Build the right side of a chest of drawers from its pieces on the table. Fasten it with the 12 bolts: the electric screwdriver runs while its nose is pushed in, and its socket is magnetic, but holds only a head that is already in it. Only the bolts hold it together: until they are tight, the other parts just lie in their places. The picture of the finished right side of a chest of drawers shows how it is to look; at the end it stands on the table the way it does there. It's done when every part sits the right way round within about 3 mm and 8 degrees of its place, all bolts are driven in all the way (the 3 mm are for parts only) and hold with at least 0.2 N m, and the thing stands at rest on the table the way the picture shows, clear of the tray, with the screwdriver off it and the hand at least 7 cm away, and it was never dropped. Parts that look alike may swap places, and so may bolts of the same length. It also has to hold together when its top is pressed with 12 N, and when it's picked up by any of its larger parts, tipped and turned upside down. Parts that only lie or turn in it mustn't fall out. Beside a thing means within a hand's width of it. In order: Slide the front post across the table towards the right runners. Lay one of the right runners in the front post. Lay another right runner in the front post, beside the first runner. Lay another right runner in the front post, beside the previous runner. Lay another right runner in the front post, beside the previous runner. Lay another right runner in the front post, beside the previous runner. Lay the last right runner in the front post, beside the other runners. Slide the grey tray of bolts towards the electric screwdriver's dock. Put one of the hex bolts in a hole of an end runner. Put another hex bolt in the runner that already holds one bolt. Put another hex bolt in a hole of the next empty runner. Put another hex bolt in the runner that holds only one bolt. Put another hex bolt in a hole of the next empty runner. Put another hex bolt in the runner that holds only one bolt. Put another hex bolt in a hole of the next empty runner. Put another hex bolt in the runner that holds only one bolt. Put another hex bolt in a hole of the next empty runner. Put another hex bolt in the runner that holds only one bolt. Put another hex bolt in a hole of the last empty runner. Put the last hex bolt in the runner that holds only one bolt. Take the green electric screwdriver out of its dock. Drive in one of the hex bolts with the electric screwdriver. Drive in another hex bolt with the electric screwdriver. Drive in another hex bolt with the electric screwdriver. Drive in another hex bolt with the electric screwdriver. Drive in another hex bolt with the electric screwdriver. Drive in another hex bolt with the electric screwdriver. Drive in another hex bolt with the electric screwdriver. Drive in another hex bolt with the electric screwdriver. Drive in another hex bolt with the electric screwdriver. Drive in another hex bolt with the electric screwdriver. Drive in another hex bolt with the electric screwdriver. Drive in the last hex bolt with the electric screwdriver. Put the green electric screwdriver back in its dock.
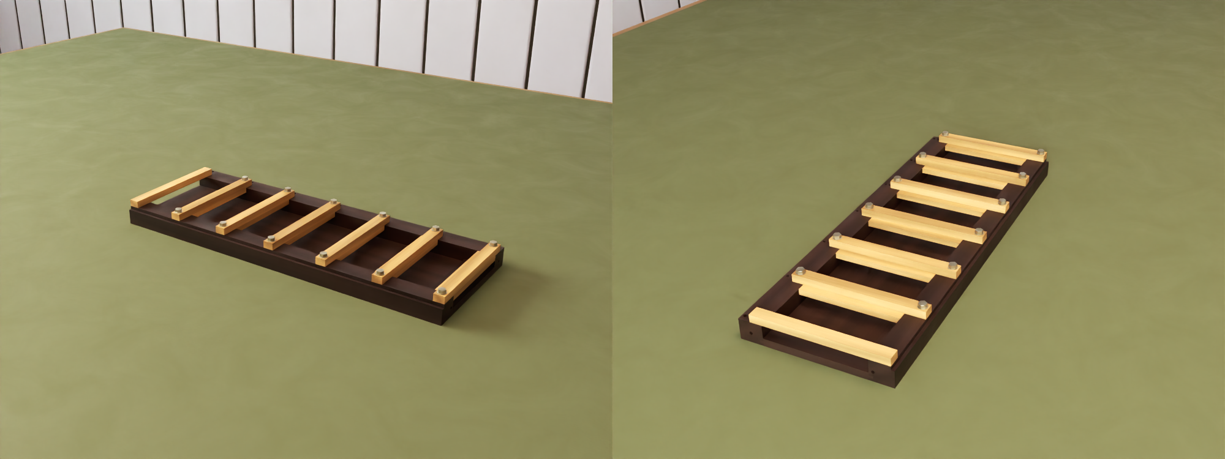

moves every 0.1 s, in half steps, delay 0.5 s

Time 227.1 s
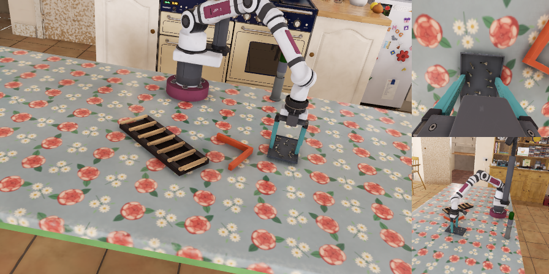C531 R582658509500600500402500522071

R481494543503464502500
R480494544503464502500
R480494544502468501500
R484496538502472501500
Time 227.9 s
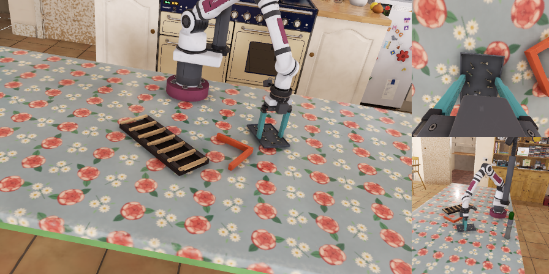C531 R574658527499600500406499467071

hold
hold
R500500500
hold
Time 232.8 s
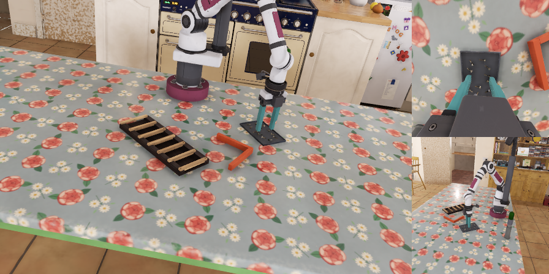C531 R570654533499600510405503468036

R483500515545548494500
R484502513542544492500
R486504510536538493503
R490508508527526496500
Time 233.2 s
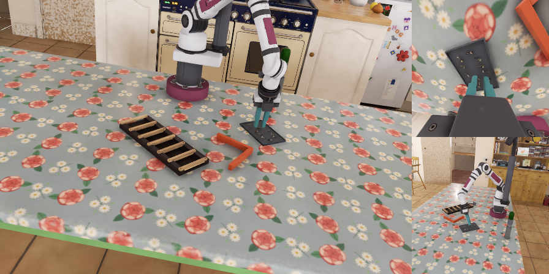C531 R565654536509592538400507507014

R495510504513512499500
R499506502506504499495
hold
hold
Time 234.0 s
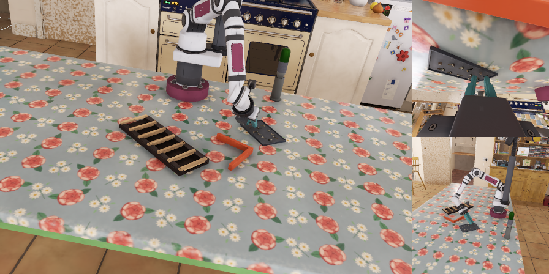C531 R561655541537568563414499551014

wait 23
R500506500
R498510499499498502500
R498512499499496502500
R500512500
hold
R500502500498500499497
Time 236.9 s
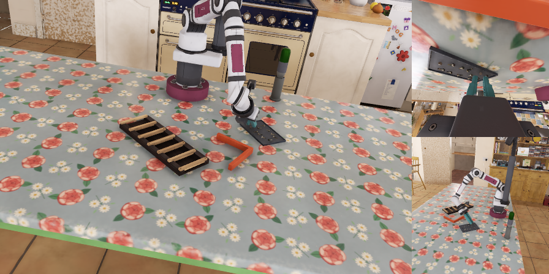C531 R561656541536568563414499551012

R500502500500500500497
R500502500500500500505
hold
R500502500499500502497
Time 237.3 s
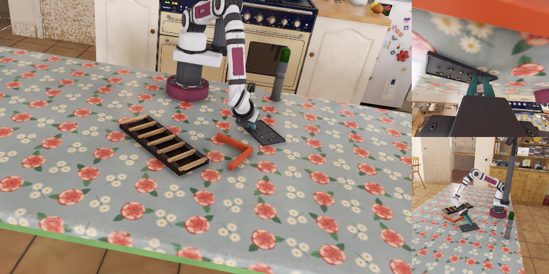C531 R561658540535569564413499549012

hold
R500502500500500500500
hold
hold
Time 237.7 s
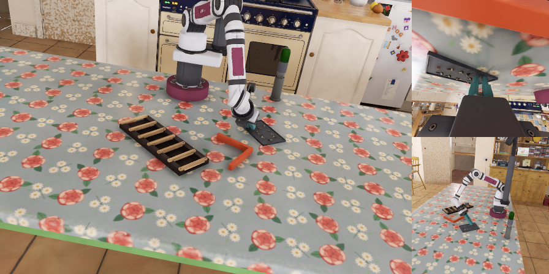C531 R561658540535569563413499549007

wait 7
R500500500
R498490499
R493480496499502504500
R484472484498508511500
R471472468498514521500
R454480450498520532500
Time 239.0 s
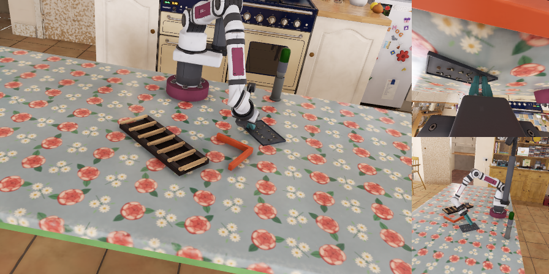C531 R561658540535569564413499549006

R441490438496526541500
R431496438495530543500
R424496444494532544500
R421494449494534544500
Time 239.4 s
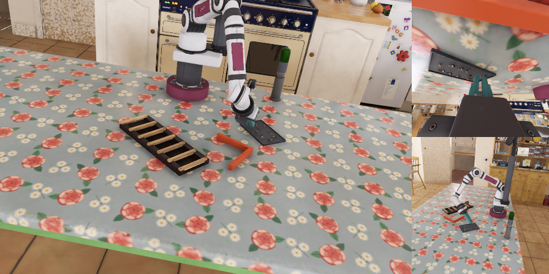C531 R558653538534572561415495553006

R419494452494536544500
R414496456494538544500
R410498461492538543500
R407500466492538543500
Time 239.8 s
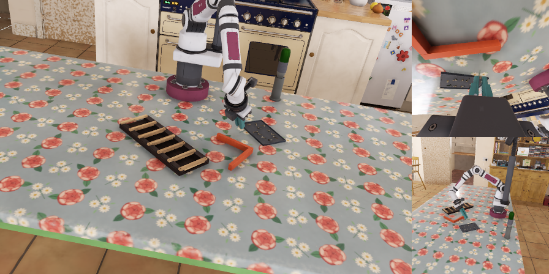C531 R544651525523582553433474569006

R407500473492538543500
R406498478494540542500
R406494482494540542500
R407494488492540543500
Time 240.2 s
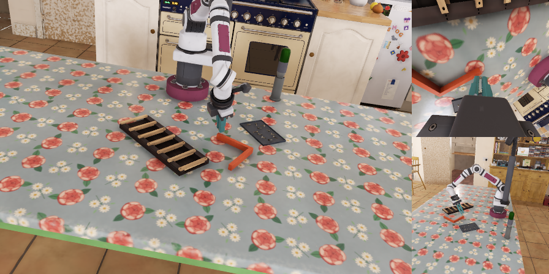C531 R526649515509589545466461585006

R406496492491540542500
R405496498492540540500
R403494504492540540500
R404494510492538540500
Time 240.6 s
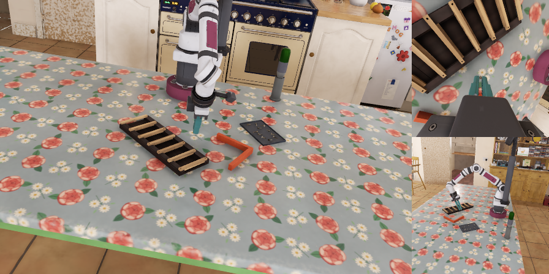C531 R506649509494592540506461592006

R404496512492536540500
R412498515491534538500
R428502514493530532500
R452512511497520522500
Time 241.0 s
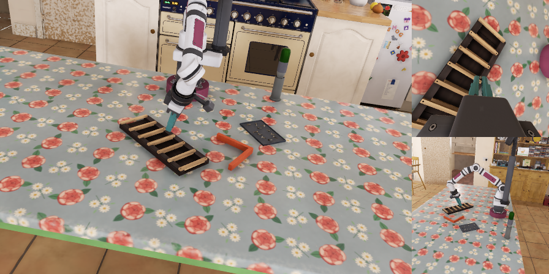C531 R485647508479590538544474586006

R474516506498510513500
R489516505
R497510501
hold
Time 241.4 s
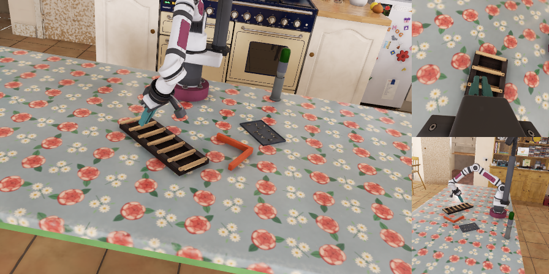C531 R466647511466585540570495571006

hold
hold
hold
hold
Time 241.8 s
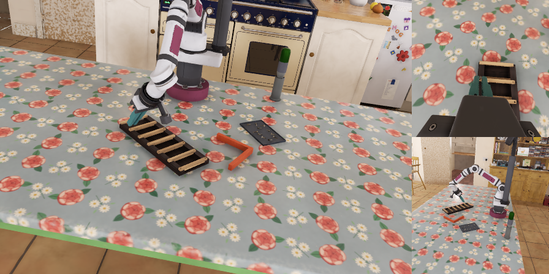C531 R460650512462583542576501565006

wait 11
R500502500
R500504500
R500506500
R500508500
R500508500498500499500
R500506500
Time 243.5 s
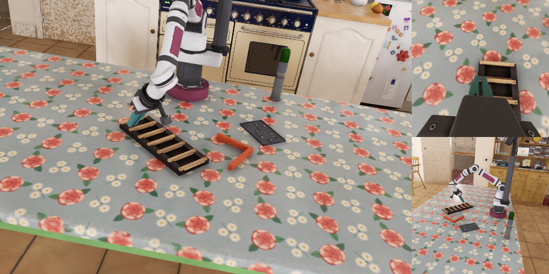C531 R460650512462583542575501566006

R500504500
R500504500
hold
R500502500
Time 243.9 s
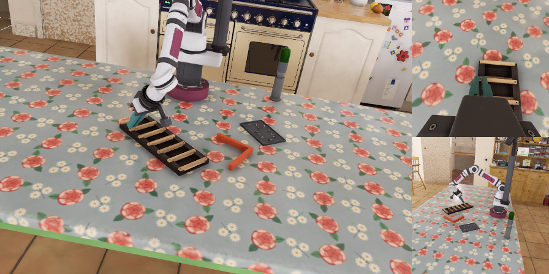C531 R460652512462583541575501566006

hold
hold
hold
hold
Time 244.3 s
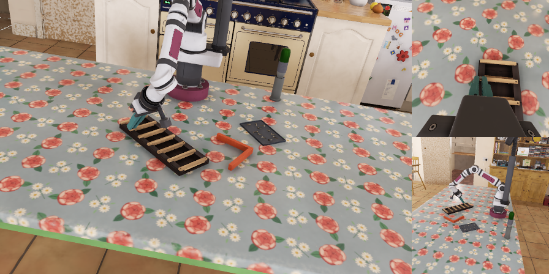C531 R460652512463583541575502566006

hold
R500502500
R500504500
R500506500
hold
R500504500
hold
R500502500
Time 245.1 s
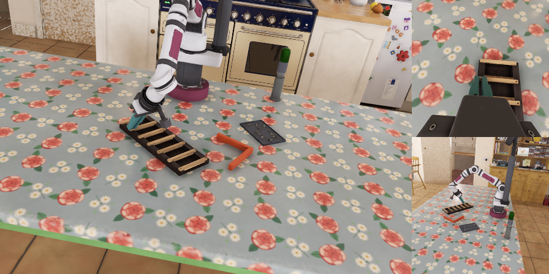C531 R460653512463583541575502566006

hold
hold
hold
hold
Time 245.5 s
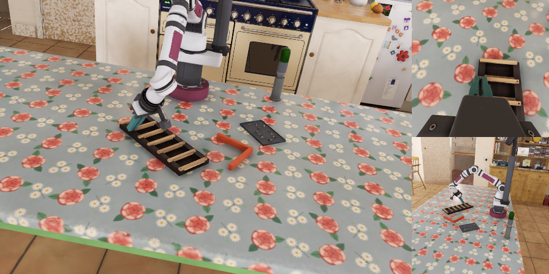C531 R460654512462583541575502566006

hold
hold
R500502500500500500506
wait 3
R500496500
R500492500
R500482500
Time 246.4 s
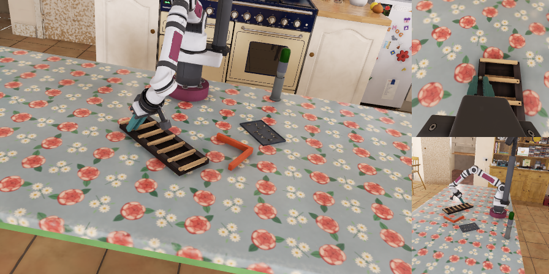C531 R460654512462583541575502566012

R500468500
R514464497500496493500
R536470490501490484500
R559482487501482474500
R583496489500476464500
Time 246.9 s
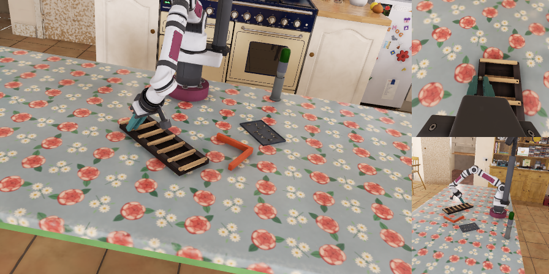C531 R460653512462583541575502566012

R596502490502472458500
R598504491501470455500
R600506495500470454500
R597508500500470454500
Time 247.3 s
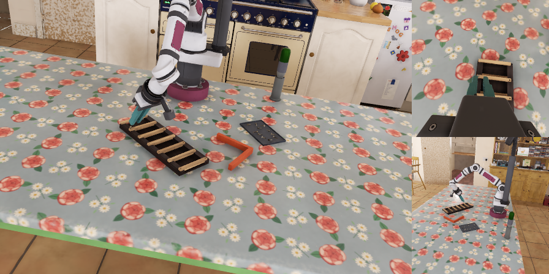C531 R466646510467586539571496570012

R596508507500470454503
R598506516499472456500
R599504521497474454500
R597506525497474454500
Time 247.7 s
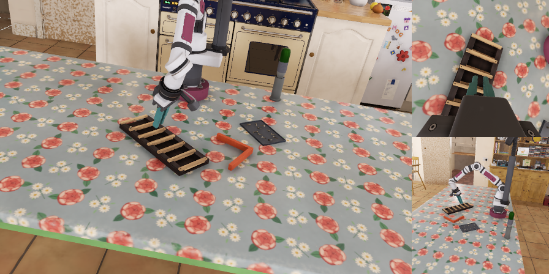C531 R486646508487593534549476584012

R595506531497474454495
R591504537498476457500
R589504546496476459500
R589506551496478459500
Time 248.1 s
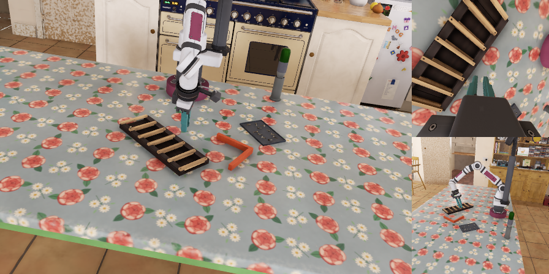C531 R508648511509594534520465592015

R585506553496482459500
R582504558495484461500
R579504566495484465500
R573504571495484468500
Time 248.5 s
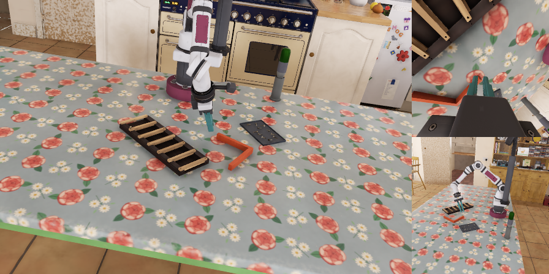C531 R528649518531588536490466593010

R560508568495486472500
R547516556496490478500
R530518537497494486500
R512518518500498493500
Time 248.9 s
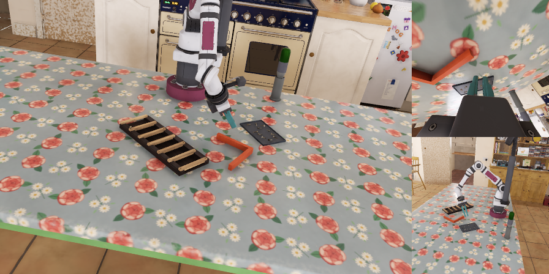C531 R547650531549578539467475591010

R503512507
hold
hold
hold
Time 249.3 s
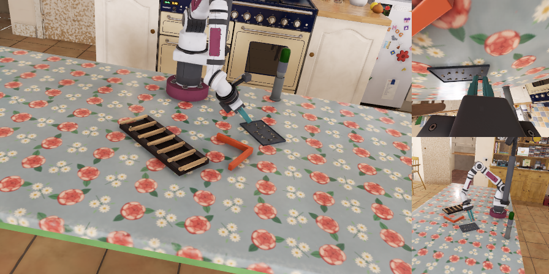C531 R559653544559570541455486588010

hold
hold
hold
hold
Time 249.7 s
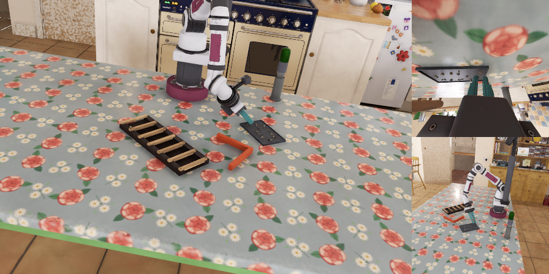C531 R560655546560568542455486588010

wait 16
R500504500
R498508499498498499500
R498512499
R498512499
R500510500
hold
R501502498499500502497
hold
R500502500500500500500
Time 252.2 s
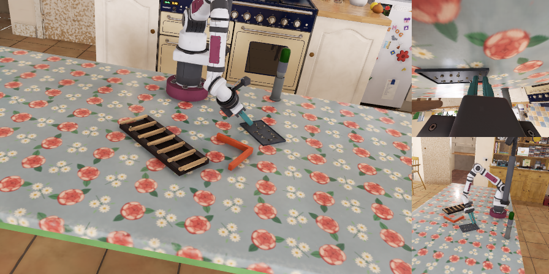C531 R560657545560568542454487588010

hold
R500502500500500500497
hold
hold
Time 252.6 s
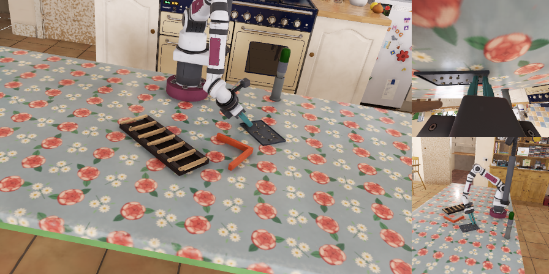C531 R560657545559569542454487588010

R500502500499500502505
hold
hold
hold
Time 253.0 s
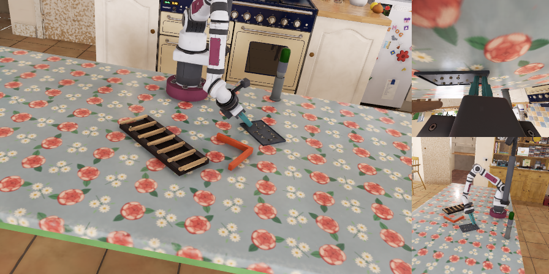C531 R560657545560568542454487588006

hold
hold
hold
hold
hold
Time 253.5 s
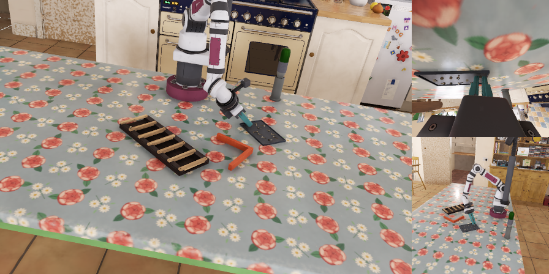C531 R560657545560569542454487588006

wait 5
R500496500
R498486499
R488476492504502505500
R475470480507506512500
R455474467508512520500
R439486454513518528500
R430494450514522536500
R423496453514524541500
R420496458511524544500
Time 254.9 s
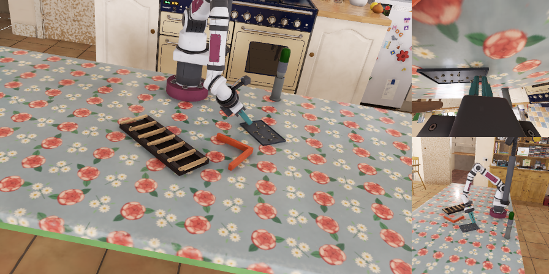C531 R558654544558570542456484588006

R414494463510524546500
R410494468509526547500
R411496471507528551500
R409496477507528553500
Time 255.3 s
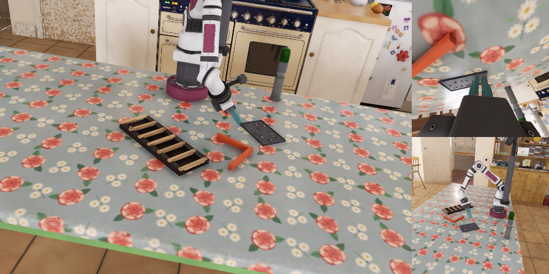C531 R544650534548578541474468591006

R408496483507528553500
R407496490505530554500
R405496498503530556500
R403494504502530557500
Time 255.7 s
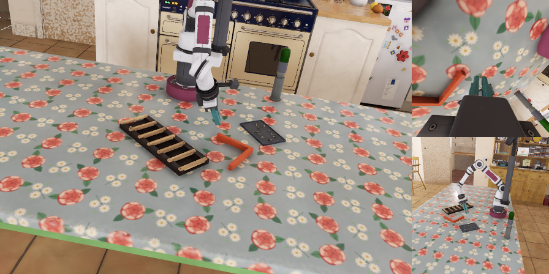C531 R525649526528588539505458591006

R405494508501530556500
R412496513499526555500
R419498515498524552500
R441506513500518539500
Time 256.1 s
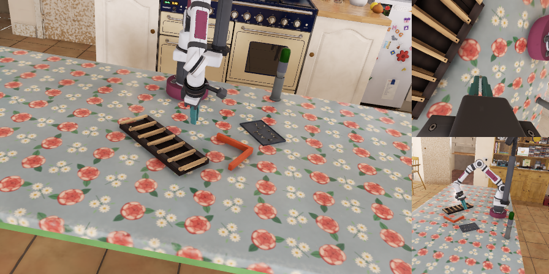C531 R505648523502592539542463583006

R466514511500510524500
R484516506
R494514501499500504500
R499510502
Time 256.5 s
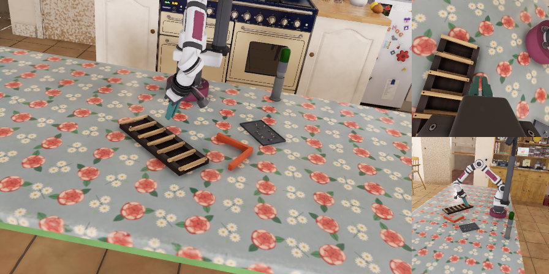C531 R485647525475587542569486571006

hold
hold
hold
hold
